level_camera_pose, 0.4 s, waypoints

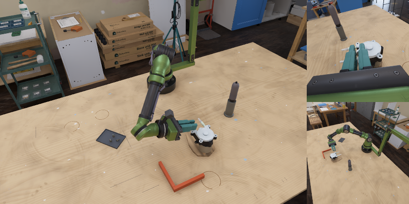R 127 650 614, 91 24 33, 34 0 -94, 11. Camera 783, -3 65 76, 100 4 0
R532663403591524533534500406011

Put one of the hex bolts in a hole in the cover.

R532664404591524533534500406000
